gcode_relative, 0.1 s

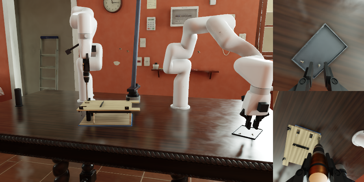R 353 -182 275, 1 0 -100, -84 -54 -1, 34. L 463 658 55, -16 -5 -99, -28 96 0, 26. Camera 1505 368 386, -96 -22 -19, -22 97 1

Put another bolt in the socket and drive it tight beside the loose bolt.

T1 G91 G1 X0.2 Y-0.1 Z-0.7 A0.0 B0.0 C0.0 S23.8
